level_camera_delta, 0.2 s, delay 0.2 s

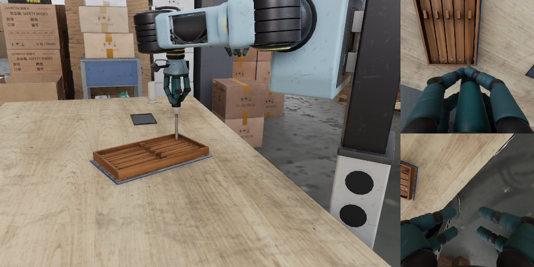R 144 133 1295, 0 100 0, 50 0 87, 30, tips 19 -23 109, 19 23 109, -19 23 109, -19 -23 109. L -73 249 1086, 3 100 0, -62 2 78, 0, tips 22 2 129, 19 -8 132, -19 1 127, -19 10 133. Base. Camera 411, 1 32 95, 100 -2 0

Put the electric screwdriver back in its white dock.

R500500500500500500501t500500500i500500500m500500500r500500500 L500490500500500500500t497493497i500520490m500510495r500476487 B500500500
